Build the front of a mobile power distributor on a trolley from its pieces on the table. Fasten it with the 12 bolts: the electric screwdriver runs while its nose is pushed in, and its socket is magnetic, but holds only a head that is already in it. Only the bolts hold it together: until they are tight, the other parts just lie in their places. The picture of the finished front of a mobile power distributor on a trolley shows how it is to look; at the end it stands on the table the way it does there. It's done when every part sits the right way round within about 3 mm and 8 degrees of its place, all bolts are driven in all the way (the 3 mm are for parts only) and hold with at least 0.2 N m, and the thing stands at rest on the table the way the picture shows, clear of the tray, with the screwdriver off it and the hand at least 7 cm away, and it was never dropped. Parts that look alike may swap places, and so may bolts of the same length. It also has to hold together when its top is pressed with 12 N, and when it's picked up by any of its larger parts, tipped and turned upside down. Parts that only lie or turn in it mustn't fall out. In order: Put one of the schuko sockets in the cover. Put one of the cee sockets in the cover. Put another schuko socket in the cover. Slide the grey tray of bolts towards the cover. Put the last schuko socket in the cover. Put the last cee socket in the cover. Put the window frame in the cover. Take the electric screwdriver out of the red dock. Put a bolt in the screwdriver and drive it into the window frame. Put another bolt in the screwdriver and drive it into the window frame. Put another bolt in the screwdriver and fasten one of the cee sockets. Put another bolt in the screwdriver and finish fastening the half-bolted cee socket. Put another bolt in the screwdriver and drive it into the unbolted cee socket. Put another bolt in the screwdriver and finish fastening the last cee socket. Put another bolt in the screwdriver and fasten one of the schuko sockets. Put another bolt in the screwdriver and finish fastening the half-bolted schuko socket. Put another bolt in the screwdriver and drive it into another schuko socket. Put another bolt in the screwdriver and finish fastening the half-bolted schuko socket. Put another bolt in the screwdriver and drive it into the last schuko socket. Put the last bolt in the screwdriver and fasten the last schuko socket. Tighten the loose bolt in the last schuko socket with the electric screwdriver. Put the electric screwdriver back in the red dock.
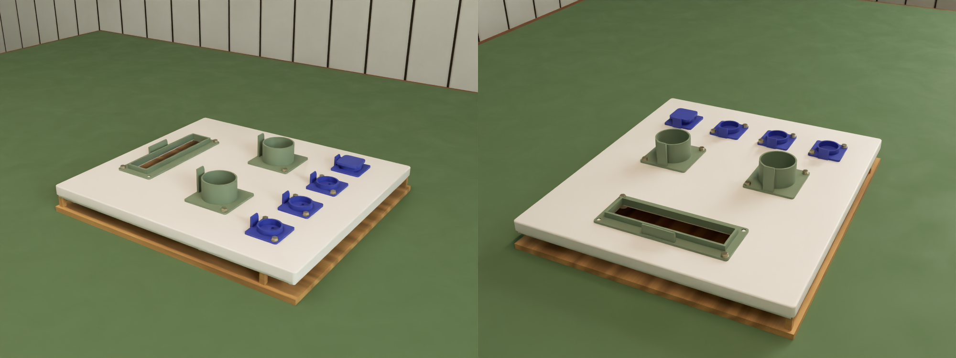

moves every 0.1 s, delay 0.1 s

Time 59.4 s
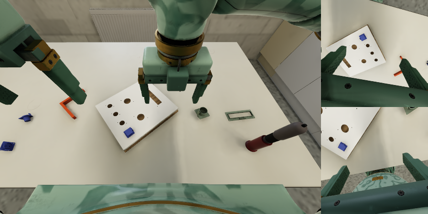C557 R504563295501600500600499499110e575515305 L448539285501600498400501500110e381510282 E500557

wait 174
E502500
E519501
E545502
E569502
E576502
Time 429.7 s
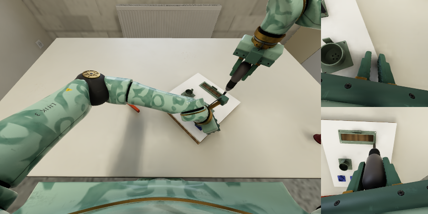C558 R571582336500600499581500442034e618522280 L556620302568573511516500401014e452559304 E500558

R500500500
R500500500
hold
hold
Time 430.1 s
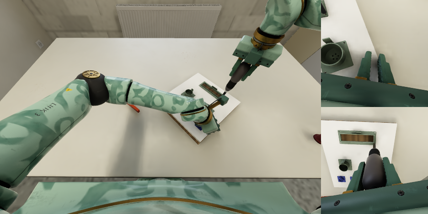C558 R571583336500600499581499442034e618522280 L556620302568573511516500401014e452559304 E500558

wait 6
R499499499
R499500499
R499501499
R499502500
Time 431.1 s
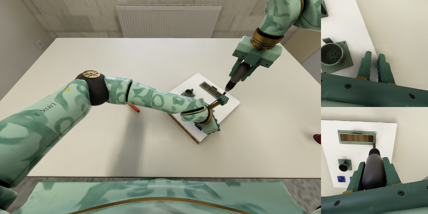C558 R571583336500600499581499442034e618522280 L556620302568573511516500401014e452559304 E500558

R499503500500500500500
R499505499
hold
R500503498
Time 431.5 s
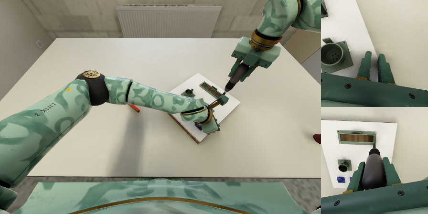C558 R571584336501600499581499442034e618522281 L556620302568573511516500401014e452559305 E500558

R501503499
L500501500500500501500
R500503500
hold
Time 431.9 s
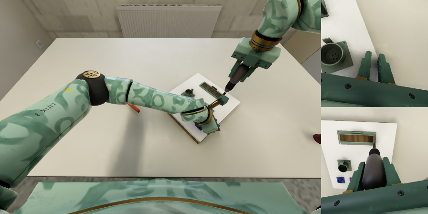C558 R571584336501600499581499442034e618523280 L556620302568573511516500401014e452559305 E500558

hold
hold
hold
hold
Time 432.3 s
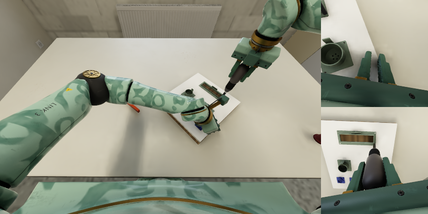C558 R571584336501600499581499442034e618522280 L556620302568573511516500401014e452559305 E500558

R499500499
R500498499
R500498500
hold
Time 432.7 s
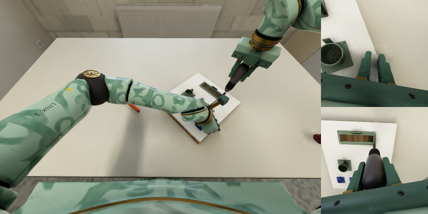C558 R571584336501600499581499442034e618522280 L556620302568573511516500401014e452559305 E500558

hold
hold
hold
hold
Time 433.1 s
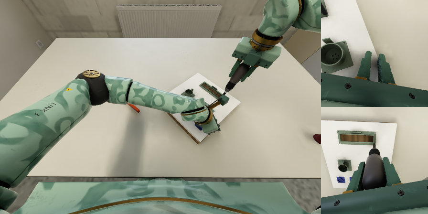C558 R571584336501600499581499442034e618522280 L556620302567573511516500401014e452559304 E500558

hold
hold
R499501499 L500502500
R499503499 L500504500
R500504499
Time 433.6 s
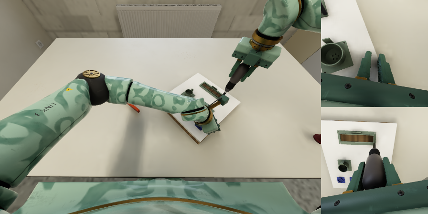C558 R571584336501600499581499442034e618522280 L556620302568573511516500401014e452559305 E500558

R500505500 L500505500
L500506500
hold
R500504500
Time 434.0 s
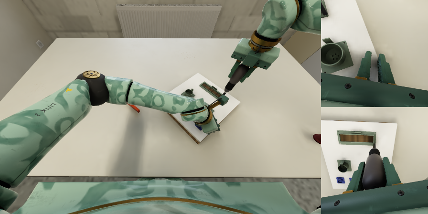C558 R571584336501600499581499442034e618523281 L557620302568572511516500401014e452560305 E500558

hold
R500504500
R500504500
R500505500
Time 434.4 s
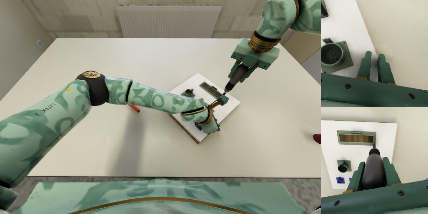C558 R571585336501600499581499442034e618523281 L557620302568572511516500401014e452560305 E500558

hold
hold
hold
hold
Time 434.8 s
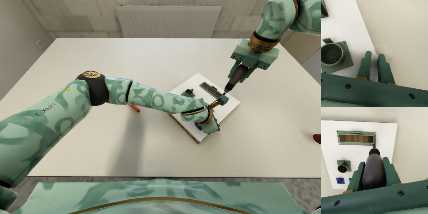C558 R571585336501600499581499442034e618523281 L557620302568572511516500401014e452560305 E500558

R500505500
hold
hold
hold
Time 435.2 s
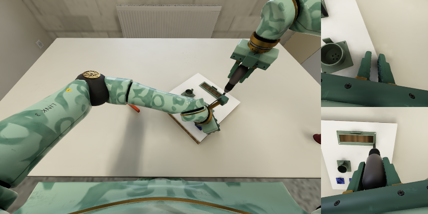C558 R571585336501600499581499442034e618523281 L557620302568572511516500401014e452560305 E500558

hold
R500505500
hold
hold
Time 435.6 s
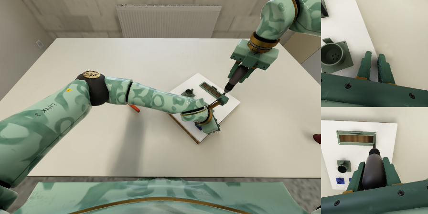C558 R571585336501600499582499442034e618523281 L557620302568572511516500401014e452560305 E500558

hold
hold
hold
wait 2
Re502511500 Le494539485
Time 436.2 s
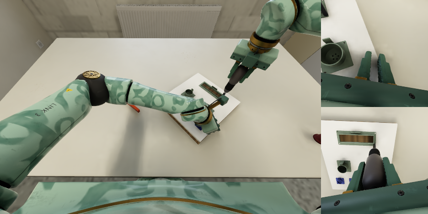C558 R571585336501600499581499442034e618523281 L557620302568572511516500401014e452560305 E500558

hold
hold
L500506500
hold
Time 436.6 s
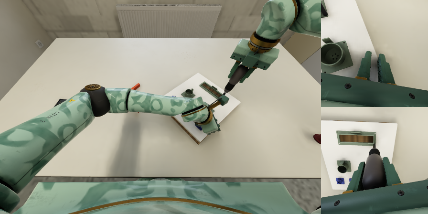C558 R571585336501600499581499442034e618525281 L557620302568572511516500401014e450569301 E500558

R500505500
hold
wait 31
R500503500
R500501500
